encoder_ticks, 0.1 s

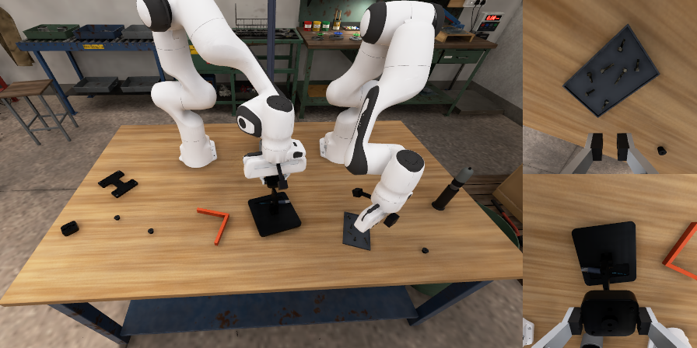R joints -2 4 45 137 -4 41 -142, 425 -21 202, 1 0 -100, 14 -99 0, 54. L joints 6 15 -1 140 0 25 36, 545 315 100, 0 0 -100, -50 86 0, 15. Camera 991 -105 770, -72 5 -69, 6 100 1
2024,2089,2558,3602,2005,2514,428,54,2117,2215,2040,3642,2049,2332,2453,15

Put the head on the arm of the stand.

2030,2103,2559,3595,1987,2511,423,49,2117,2215,2040,3642,2049,2332,2452,15
